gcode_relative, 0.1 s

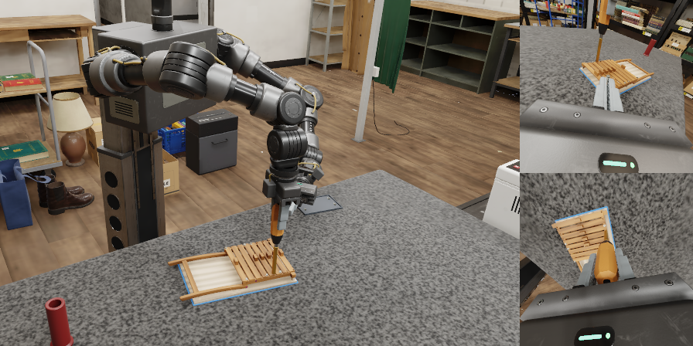R 607 -239 196, -2 -3 -100, 78 -62 0, 31. L 538 -30 101, 17 -97 -16, -99 -17 0, 2. Base. Camera 1051 -1158 829, -43 79 -44, 86 50 5

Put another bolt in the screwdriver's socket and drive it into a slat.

T1 G91 G1 X-0.1 Y0.1 Z-1.9 A0.0 B0.0 C0.0 S0.0
T2 G91 G1 X0.0 Y0.0 Z0.0 A0.0 B0.0 C0.0 S3.4
